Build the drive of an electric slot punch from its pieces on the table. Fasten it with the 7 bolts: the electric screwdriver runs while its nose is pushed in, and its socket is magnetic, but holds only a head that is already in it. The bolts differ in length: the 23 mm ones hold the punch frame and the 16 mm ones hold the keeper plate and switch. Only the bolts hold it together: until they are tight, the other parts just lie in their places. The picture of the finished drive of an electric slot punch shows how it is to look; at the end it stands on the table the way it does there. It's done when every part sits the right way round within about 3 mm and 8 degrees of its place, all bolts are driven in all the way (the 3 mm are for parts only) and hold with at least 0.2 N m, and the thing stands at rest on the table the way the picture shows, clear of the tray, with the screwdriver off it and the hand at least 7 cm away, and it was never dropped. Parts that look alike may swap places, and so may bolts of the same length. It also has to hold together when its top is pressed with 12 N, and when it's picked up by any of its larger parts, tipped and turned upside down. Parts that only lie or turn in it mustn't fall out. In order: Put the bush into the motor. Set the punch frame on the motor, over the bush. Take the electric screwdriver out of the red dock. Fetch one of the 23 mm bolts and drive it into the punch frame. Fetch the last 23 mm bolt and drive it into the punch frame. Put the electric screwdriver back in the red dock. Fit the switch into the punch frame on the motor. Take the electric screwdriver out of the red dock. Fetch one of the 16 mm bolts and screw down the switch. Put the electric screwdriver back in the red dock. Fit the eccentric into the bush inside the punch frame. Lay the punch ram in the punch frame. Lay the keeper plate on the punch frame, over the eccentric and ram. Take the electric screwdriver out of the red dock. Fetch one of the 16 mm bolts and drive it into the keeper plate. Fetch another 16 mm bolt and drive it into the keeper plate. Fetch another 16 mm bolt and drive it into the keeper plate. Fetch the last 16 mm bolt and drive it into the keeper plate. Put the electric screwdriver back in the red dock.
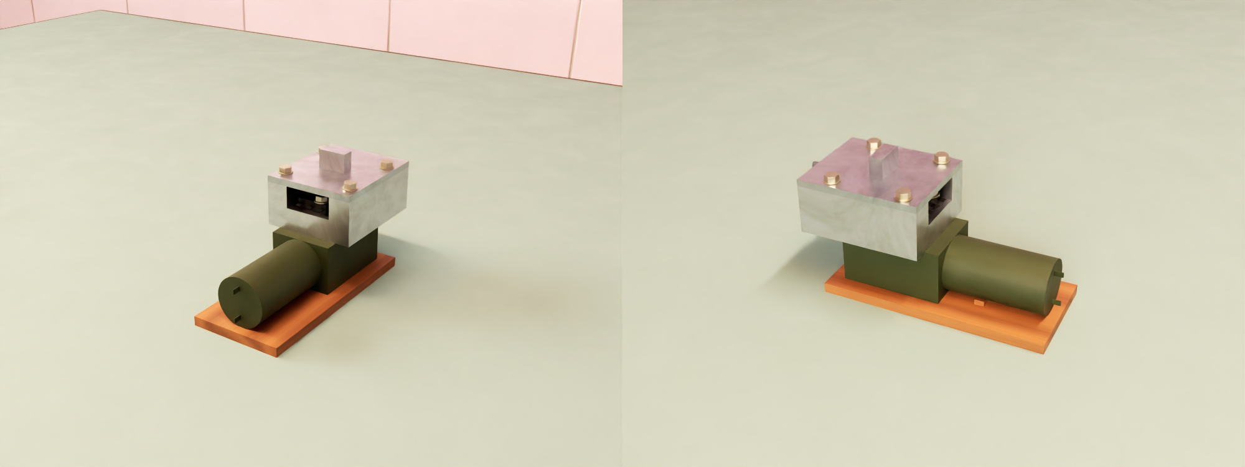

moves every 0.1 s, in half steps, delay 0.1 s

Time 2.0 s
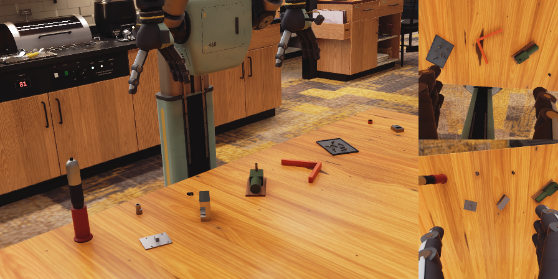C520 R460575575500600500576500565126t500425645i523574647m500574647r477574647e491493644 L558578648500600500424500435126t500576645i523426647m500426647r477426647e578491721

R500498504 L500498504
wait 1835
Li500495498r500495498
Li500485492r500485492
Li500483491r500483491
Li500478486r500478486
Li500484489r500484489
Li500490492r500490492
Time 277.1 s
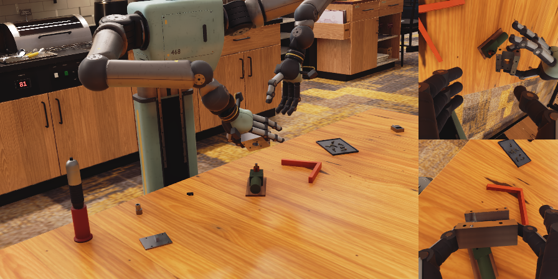C520 R524635630548571551586470459063t500458645i523578645m500538646r477586642e416573607 L544615654459582459443442442074t500547645i523455647m500455647r477455646e603536751

R540480556544534512500
R534476548534526510500
R527472538523518507500
R518470529512510503500e513500505
R510474520
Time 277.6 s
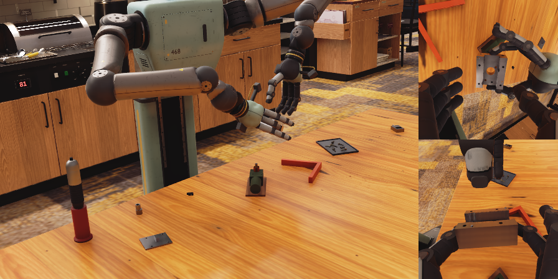C520 R535629644557558559572499431063t500458645i523578645m500538646r477586642e419584609 L544615654459582459443442442074t500547645i523455647m500455647r477455646e603536751

R507480510
R502492504
R500494500
hold
hold
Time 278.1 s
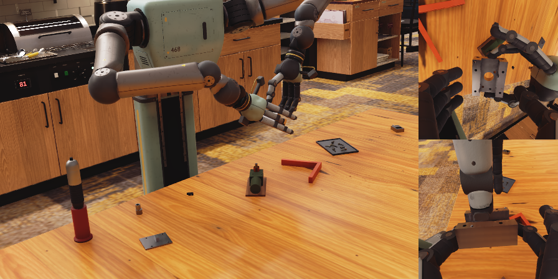C520 R537625646557557559571501430063t500458645i523578645m500538646r477586642e420582610 L544615654459582459443442442074t500547645i523455647m500455647r477455646e603535750

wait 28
Rm500455484
hold
hold
hold
hold
hold
hold
hold
hold
hold
L496500500
L495506498
L493514495
L488524490
L488526488498498501500
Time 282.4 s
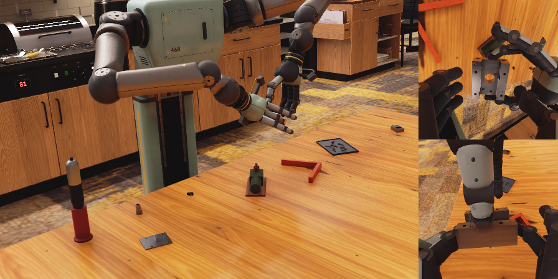C520 R537625646557557559571500430063t500458645i523578645m500538646r477586642e420582610 L544618653459582459443442442074t500547645i523455647m500455647r477455646e603535749

L488522490
R496496502 L490514494
L494506496
L497502499500500500500
hold
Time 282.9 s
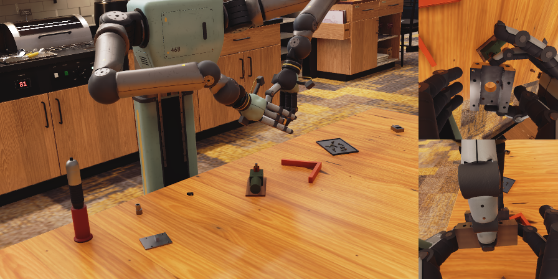C520 R537625646558557559571500430063t500458645i523578645m500538646r477586642e420582610 L542622651459581458444442441074t500547645i523455647m500455647r477455646e603537744

hold
Lt500498500i500502500m500502500r500502500
Lt500495500i500506500m500506500r500506500
Lt500491500i500509500m500509500r500509500
Lt500489500i500511500m500511500r500511500
Lt500489500i500505500m500506500r500506500
Lt500502500i500505500m500505500r500505500
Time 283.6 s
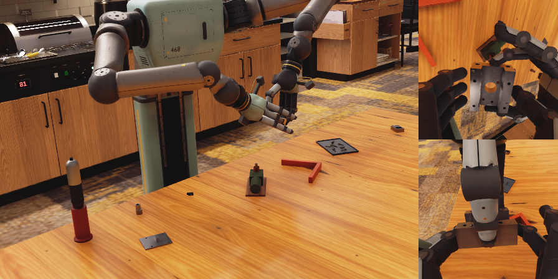C520 R537625646557557559571500430063t500458645i523578645m500538646r477586642e420582610 L542623651459581458444442441059t500540645i523464647m500463647r477464647e603537744

Lt500499499i500501500m500501500r500501500
Lt500486497i500507499m500506499r500506499
Lt500473494i500512498m500512498r500512498
R498498501 Lt500468491i500515497m500516497r500516497
Li500515497
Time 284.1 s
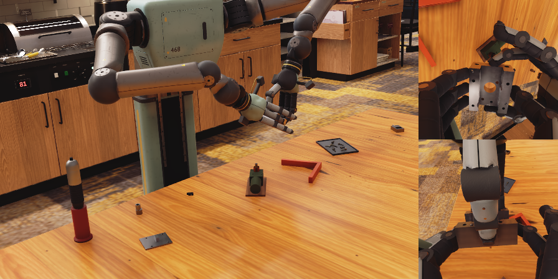C520 R537625647557557559571500430063t500458645i523578645m500538646r477586642e420582610 L542623651459581458444442441052t500537645i523467646m500467646r477467646e603537744

Lt500468490i500517496m500517496r500517496
hold
Lt500469490
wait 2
Rm500456485
Rt500526494m500461488
Rt500511499m500483498
Rt500499500m500500501
Rm500501500
hold
Rt500500499m500500499
Rt500499500m500501500
Rt500495500i500506497m500506500r500504497
Rt500490500i500515492m500510500r500509494
Rt500491500i500517490r500512491
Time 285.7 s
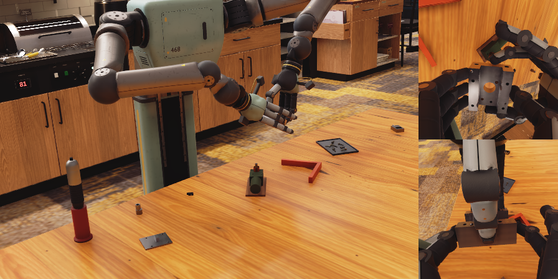C520 R537625646558557559571500430074t500453645i523581644m500544647r477588641e420582610 L542623651459581458444442441052t500537645i523467646m500467646r477467646e603537744

Rt500496500i500515490 L498496501
Ri500511492
Ri500507494r500504496
Rr500504497
Ri500501499
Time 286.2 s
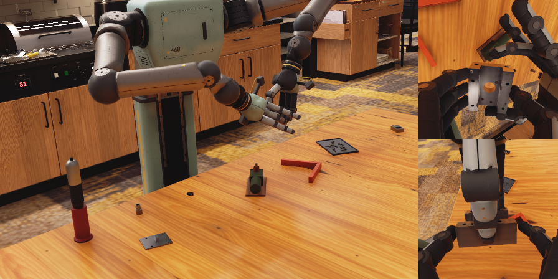C520 R537625646558557559571500430086t500447645i523600631m500551646r477595636e420582610 L542623651459581458444442441052t500537645i523467646m500467646r477467646e603537744

R496496500i500502498r500504497
R492494497r500504496
R483484488i500504496r500504496
R474474479i500504496 Lt500469491
R465466470r500502498
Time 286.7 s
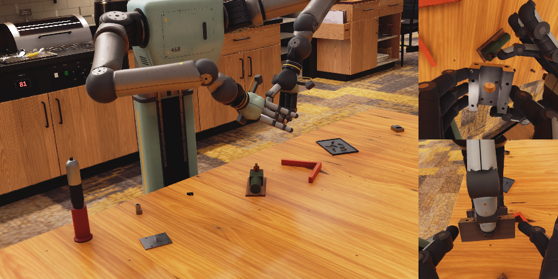C520 R535623644558557559571500430086t500447645i523598633m500551646r477598633e419582609 L542623651459581458444442441052t500537645i523467646m500467646r477467646e603537744

R462462467
R469468473r500505496
R479480484i500504496
R489490492r500506494
Rr500503497
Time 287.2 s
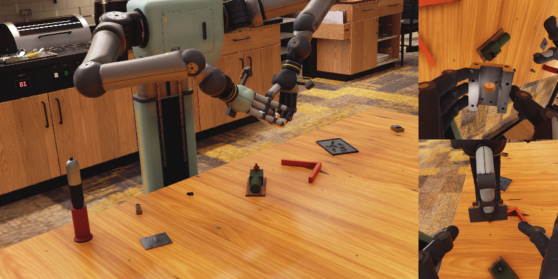C520 R528616637558557559571500430086t500447645i523598633m500551646r477600631e411577608 L541623651459581458444442441052t500537645i523467646m500467646r477467646e603537744

R498498501r500503497
Ri500504496
hold
hold
hold
Ri500504496
hold
hold
hold
Ri500504496
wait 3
Ri500504497
hold
hold
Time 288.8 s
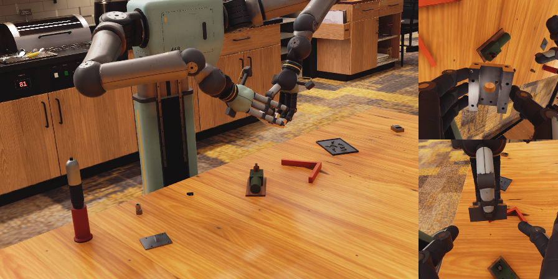C520 R528615637558557559571500430086t500447645i523598633m500551646r477600631e411577608 L542623651459581458444442441052t500537645i523467646m500467646r477467646e603537744

Ri500504496
hold
Ri500504497
Ri500502498
Ri500503497
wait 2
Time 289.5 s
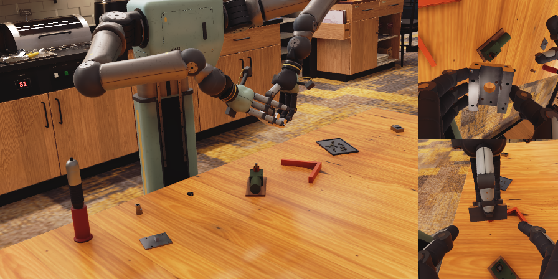C520 R528615637558557559571500430086t500447645i523602630m500551646r477600631e411577608 L542623651459581458444442441052t500537645i523467646m500467646r477467646e603537744

hold
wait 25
R496496502498498501500 L498494501503496501500
R495492498496498500500m500499500r500502498 L498490501506490504500
R482488491490494498500t500504500m500495500 L498482501514478506500
R463486483483490497500t500508500m500492500 L498474501527464509500
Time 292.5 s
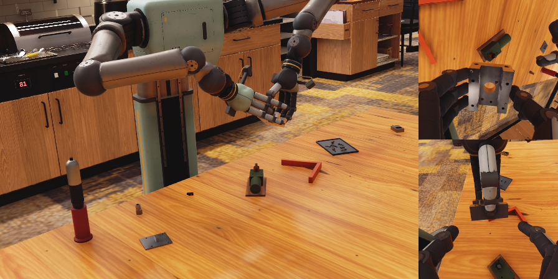C520 R527615637557558558572499431086t500447645i523603629m500550646r477600631e411576608 L542622651460582459449443436052t500537645i523467646m500467646r477467646e603537744

R440492473477486498500t500511500m500490500 L494474496534450510500
R420502463472482498500t500510500m500489500 L488482490537442511500e481466447
R409510455472480498500m500495500 L481498480539438512500
R405514451472480498500t500505500m500496500e443462506 L475514472538432510500
R405514451473478500500t500503500i500499501m500494500 L471528467537432507500
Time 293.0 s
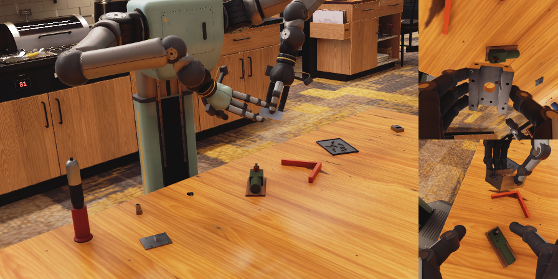C520 R507615627550570551582482445062t500459645i523603629m500538646r477600632e400568608 L539619647469590470496467406052t500537645i523467646m500467646r477467646e599530732

R405512451474478501500t500512498i500496504m500479496r500500499 L470534466534432506500
R408510453474478501500t500523495i500494505m500465489r500497502 L471538467533430504500
R413510458474478501500t500500501i500501499m500505501r500504496e457460512 L474536468530430501500e452512410
R412512460474476501500t500493502r500508493e459450516 L474536468529430499500
R407512459475476503500t500489502e460454517 L473536467528426498500
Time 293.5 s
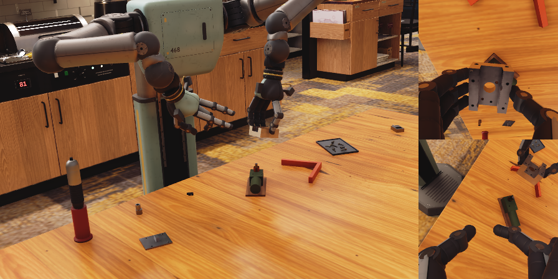C520 R482619613540581542591471469033t500471644i523600631m500521644r477596635e385558611 L532629638481597484558498418051t500537645i523467646m500467646r477467646e589531707

R408514456475476503500m500509501r500504496e466462517 L473536467524426495500
R410512452475474503500r500502498e472464516 L474534468521428492500
R410514452478474504500e477460516 L476536474518436491500
R411514454478474506500r500502498e479462517 L481540480516446492500
R413510453477474507500r500503497 L489536486511460495500i500518496
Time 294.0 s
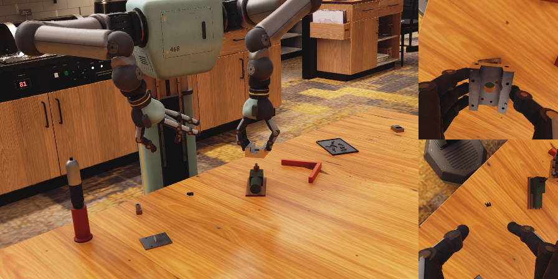C520 R456624599530590531595469499055t500463645i523602629m500535647r477600631e374547617 L525640629493600498596506472051t500537645i523468646m500468646r477468646e573538686

R413510453478474506500e482488513 L497532493503478496500r500518496
R412512456479474508500 L501524497499490498500
R408514458480472510500 L501514502500498500500
R406514457480472510500 L502506504
R407512454480472510500
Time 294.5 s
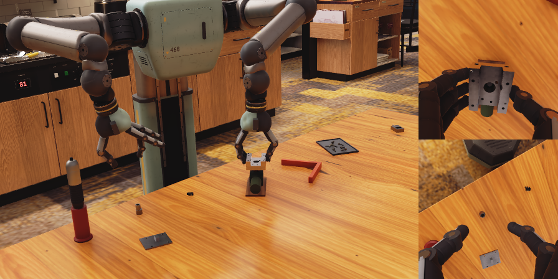C520 R430628586518597519593477529056t500463645i523602629m500536647r477600631e367544622 L524648627496600501599504487051t500537645i523468646m500468646r477468646e567545681

R407514454481472511500
R410514457483472511500
R415512457483472511500e489500510
R414510455484472512500
R432506460487476511500
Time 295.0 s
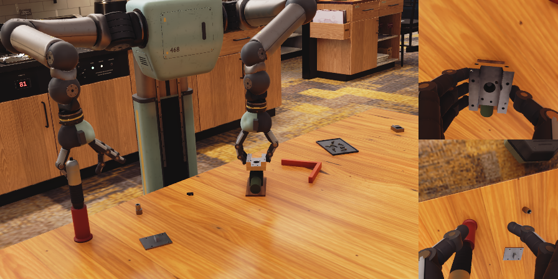C520 R404632572506600506583492555056t500463645i523602629m500536647r477600631e361546626 L524648627496600501599504487051t500537645i523468646m500468646r477468646e567545681

R457504465491484509500
R479502475494490505500
R495500485
R502498495
R503496501498500501500
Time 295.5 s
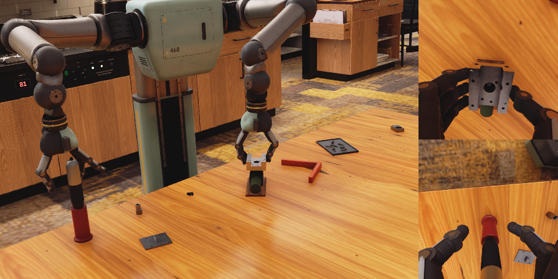C520 R396634564500600501576499565056t500463645i523602629m500536647r477600631e361546626 L524648627496600501599504487051t500537645i523468646m500468646r477468646e567545681

hold
hold
R501498502
hold
hold
hold
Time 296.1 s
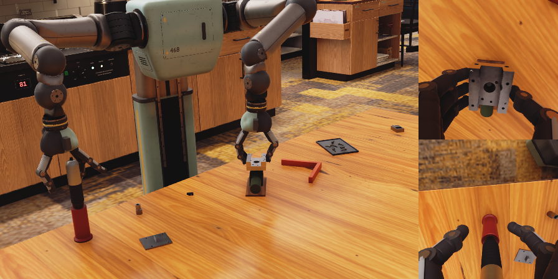C520 R396634564500600500576500565056t500463645i523602629m500536647r477600631e361546626 L524648627496600501599504487051t500537645i523468646m500468646r477468646e567545681

hold
hold
hold
hold
hold
hold
hold
hold
hold
hold
hold
hold
hold
hold
hold
Lt500470492
hold
hold
hold
Lm500517496
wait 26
L500498504
L499500507
L500500509499498498500
hold
L500498504500500500500
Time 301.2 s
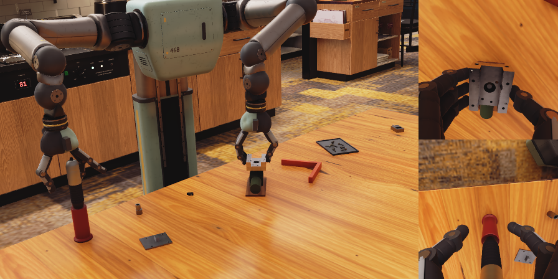C520 R396634564500600500576500565056t500463645i523602629m500536647r477600631e361546626 L524648628496600500599504488052t500537645i523468646m500468646r477468646e568545681

L499502503
L501506502
L501508502
L500508500
L499506503
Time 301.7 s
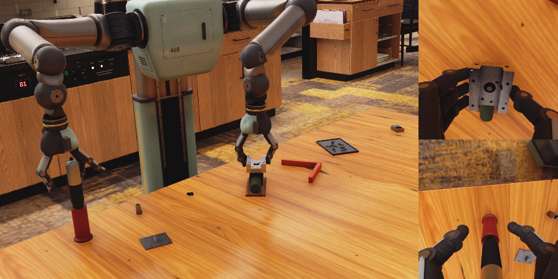C520 R396634564500600500576500565056t500463645i523602629m500536647r477600631e361546626 L524650628496600501599504488052t500537645i523468646m500468646r477468646e567546681

L499506503
L501508502
L501506502
hold
Lt500473493i500516496
Lt500474493i500515496r500515496
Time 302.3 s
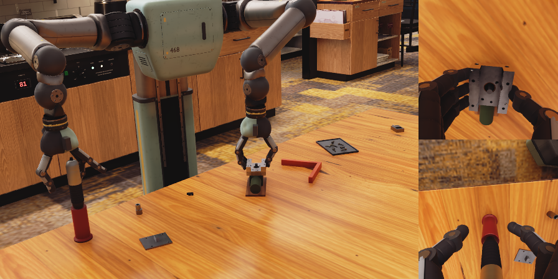C520 R396634564500600500576500565056t500463645i523602629m500536647r477600631e361546626 L523652627496600501599504488048t500535645i523469646m500469646r477469646e567548680

Lt500475494m500514497
Lt500476494i500514496r500514496
Li500514497r500514497
Li500513497m500513497
hold
hold
hold
Lt500476494
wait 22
L501502502t500487498i500507499m500507499r500508499
Lt500499500i500501500m500501500r500501500
Lt500501500i500499500m500499500r500499500
hold
Lt500500499i500499500m500499500r500499500
Lt500501500i500499500m500499500r500499500
Lt500504500i500496500m500496500r500496500
Lt500508500i500490500m500490500r500490500
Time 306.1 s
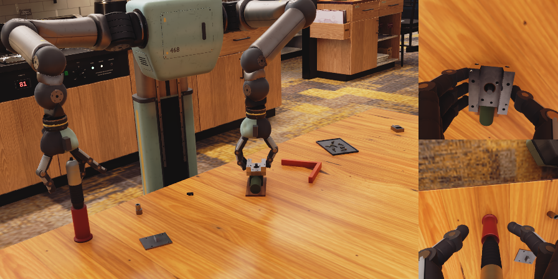C520 R396634564500600500576500565056t500463645i523602629m500536647r477600631e361546626 L523653627496600501599504488054t500538645i523467646m500467646r477467646e567548680

Lt500509500i500490500m500490500r500490500
Lt500505500
hold
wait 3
L500496504
L500494504
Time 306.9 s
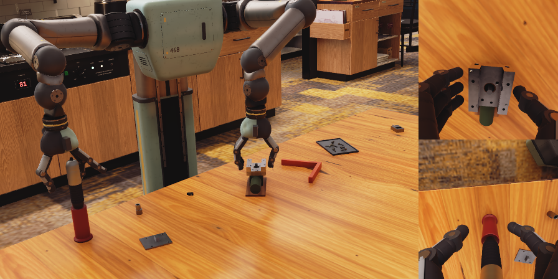C520 R396634564500600500576500565056t500463645i523602629m500536647r477600631e361546626 L523653627496600501599504488071t500546645i523457646m500457646r477457646e567548680

L502488504
L502478504
L502472504
L501472502
L501476502
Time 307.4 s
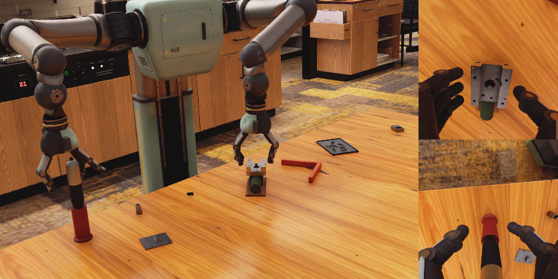C520 R396634564500600500576500565056t500463645i523602629m500536647r477600631e361546626 L524649628496600501599504488071t500546645i523457646m500457646r477457646e568546681

L501482502
L499490503
hold
hold
L501498502
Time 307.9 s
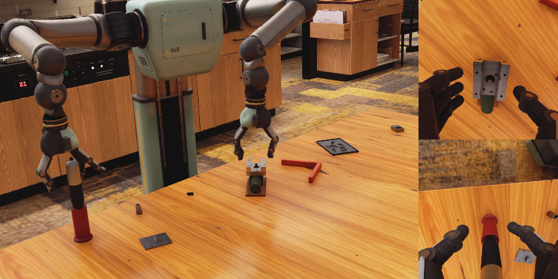C520 R396634564500600500576500565056t500463645i523602629m500536647r477600631e361546626 L523645628496600501599504488071t500546645i523457646m500457646r477457646e568543681

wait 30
Lt500503501i500494501m500497501r500494501
Lt500511502i500477500m500489502r500477500
Lt500519503i500461495m500479502r500462495
Lt500525500i500458488m500475500r500458488
Li500470487m500481498r500469488
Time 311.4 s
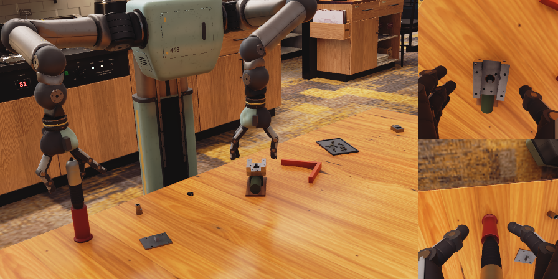C520 R396634564500600500576500565056t500463645i523602629m500536647r477600631e361546626 L523645627496600501599504488101t500559648i523426645m500440649r477427645e568543681

Li500481489r500481489
Lt500506498r500490492
Li500494495r500493494
Li500496496
Li500497497
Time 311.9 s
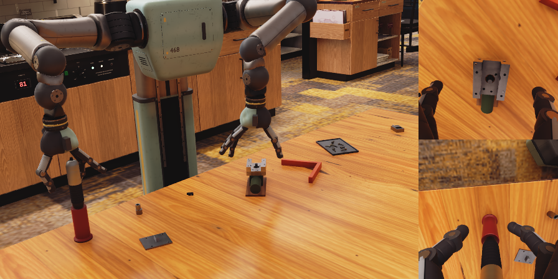C520 R396634564500600500576500565056t500463645i523602629m500536647r477600631e361546626 L523645627496600501599504488126t500575645i523400631m500426647r477399630e568543681

hold
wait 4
L502496504500498500500
L503494505500492500500
L508490512500482500500t500497500m500502500
L519486522502468499500t500494500m500506500e518494514
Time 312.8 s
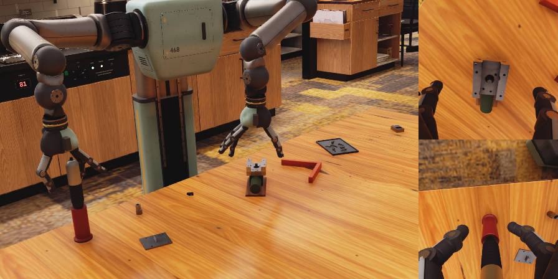C520 R396634564500600500576500565056t500463645i523602629m500536647r477600631e361546626 L524644628496600501599504491126t500576645i523398629m500426647r477398629e568543682

L534486534502454499500t500491500m500509500
L548492548502446499500t500490500m500510500
L557498557502442499500t500490500m500510500e552500548
L559498562502440499500t500492499m500510499e548484552
L562496563502438499500t500494499m500510499
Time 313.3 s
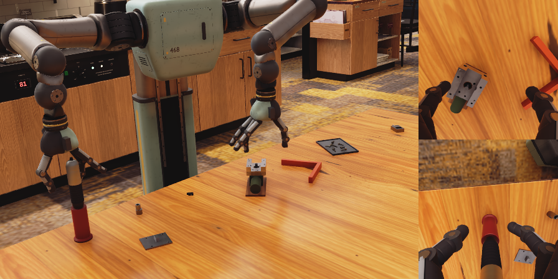C520 R396634564500600500576500565056t500463645i523602629m500536647r477600631e361546626 L534642638497600501594503534106t500563646i523398629m500439647r477398629e579543691

L562496563502438499500t500494500m500511500
L561498562502438499500t500493500m500511500e548504561
L563500561502438499500t500492500m500511495
L565502560502438499500t500492500m500511490
L563504561502438499500t500491499m500511486
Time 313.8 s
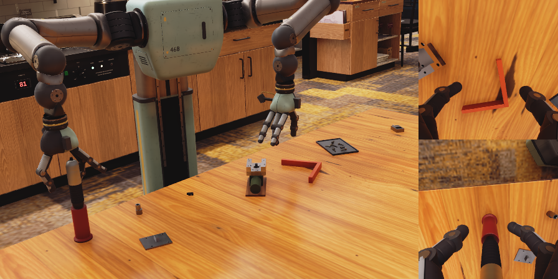C520 R396634564500600500576500565056t500463645i523602629m500536647r477600631e361546626 L551642654497600500559502581080t500554645i523398629m500457645r477398629e593542709

L561506562502438499500t500491496m500510489
L560510560502440499500t500491493m500509494
L563514561502440499500t500491491m500510498e522510567
L563520561501438497500t500491488m500510499
L560524560501438497500t500491490m500511500
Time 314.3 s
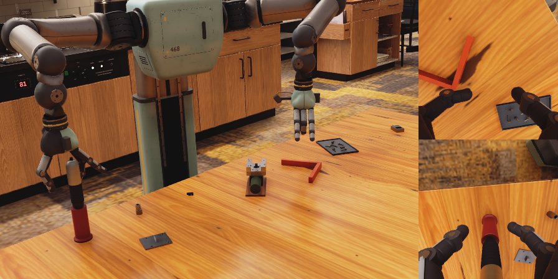C520 R396634564500600500576500565056t500463645i523602629m500536647r477600631e361546626 L568645670498600500504500600049t500540639i523398629m500473631r477398629e602546730

L558524561502440499500t500491494m500505500
L558522561502440499500t500493497m500505500
L560522560499440498500t500494500
L560522560499438498500t500494500
L557520559502440499500t500493501
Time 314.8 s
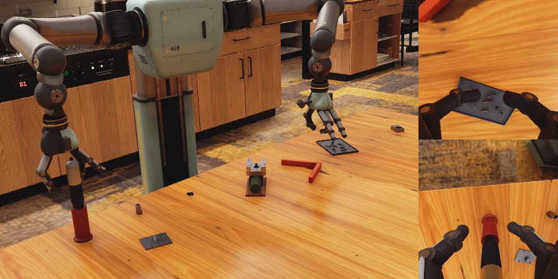C520 R396634564500600500576500565056t500463645i523602629m500536647r477600631e361545626 L585651686499600500447499585027t500528629i523398629m500483631r477398629e606551751

L554522556502442499500t500494500m500501500
L548526552499446498500t500495500
L540528545499456498500t500495500
L526530532500472500500t500498500
L517526516500484500500t500498498i500500501m500505498r500501501
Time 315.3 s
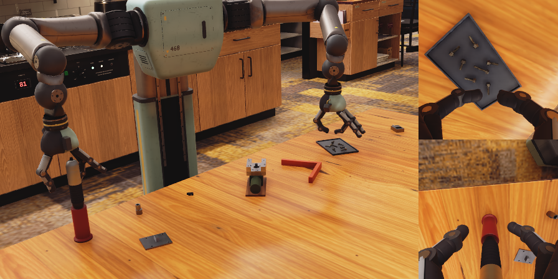C520 R396634564500600500576500565056t500463645i523602629m500536647r477600631e361545626 L599658701499600500412499547018t500520630i523398629m500485631r477398629e604556767

L506520508t500495496i500502502m500510495r500505504
L501510502t500498500i500500501m500499500r500499500
hold
hold
hold
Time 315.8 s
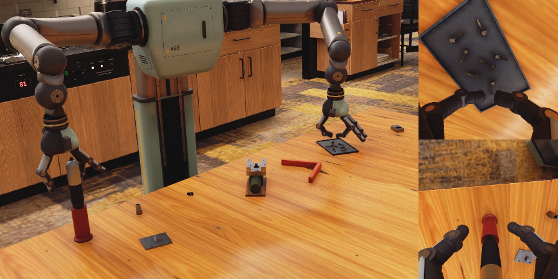C520 R396634564500600500576500565056t500463645i523602629m500536647r477600631e362545626 L601663703499600500408499540011t500517628i523398630m500488629r477398630e604557768

hold
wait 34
R503498501
R505498497
R512498488
R520498477
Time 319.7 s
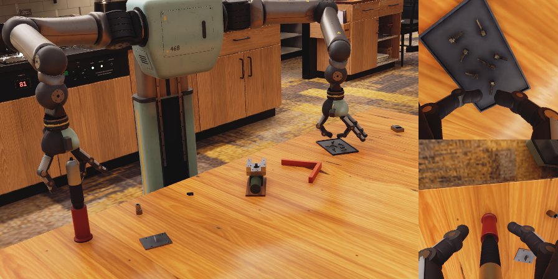C520 R397634563500600500576500564056t500463645i523602629m500536647r477600631e362545625 L601663703499600500409499540014t500517629i523398629m500485630r477398629e604557768

R528496471
R532496469
R527498473
R521500479
R513502485
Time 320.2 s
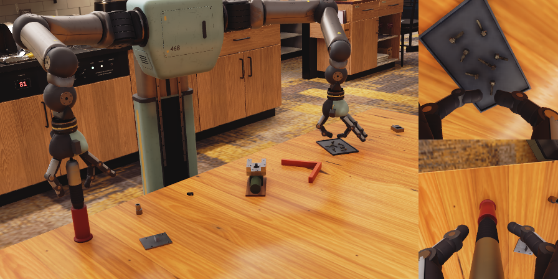C520 R404634555500600501576500565056t500463645i523602629m500536647r477600631e372543619 L601663703499600500409499540014t500517629i523398629m500485630r477398629e604557768

R507506492
R503506496
hold
R501500502
Rt500501500m500499500r500503498
